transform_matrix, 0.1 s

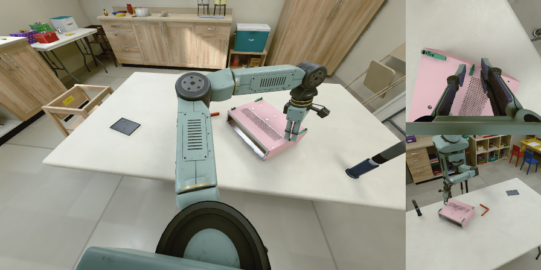R 666 -317 140, -11 -25 -96, -81 58 -6, 30. Base. Camera 234 11 571, 65 9 -75, 13 -99 0
matrix: -0.571 -0.814 -0.107 0.666 -0.778 0.578 -0.247 -0.317 0.262 -0.058 -0.963 0.140; gripper: 0.030
base: 0.000 0.000 0.000

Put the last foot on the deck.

matrix: -0.730 -0.681 -0.050 0.668 -0.676 0.731 -0.094 -0.319 0.100 -0.035 -0.994 0.141
